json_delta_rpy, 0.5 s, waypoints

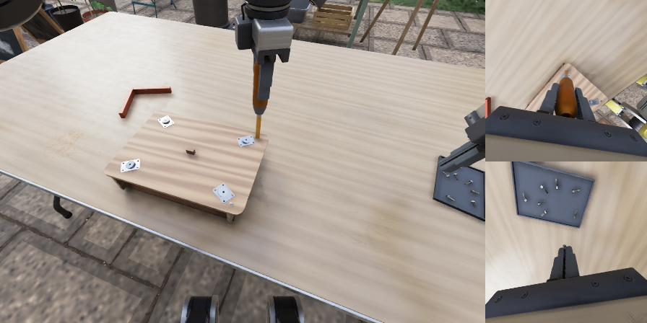R 382 -420 83, 9 15 -98, -99 15 -7, 2. L 475 -35 202, 0 0 -100, -98 -17 0, 30. Base. Head 0 52. Camera 114 0 436, 62 0 -79, 0 -100 0

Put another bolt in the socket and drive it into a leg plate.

{"right": {"position": {"x": 3.0, "y": 86.2, "z": 37.6}, "rotation": {"roll": 4.3, "pitch": -14.5, "yaw": 33.5}, "grip": 0.00}, "left": {"position": {"x": 0.4, "y": 0.1, "z": -8.6}, "rotation": {"roll": 0.0, "pitch": 0.2, "yaw": -0.1}, "grip": 0.00}, "head": {"pan": -0.1, "tilt": 0.0}}
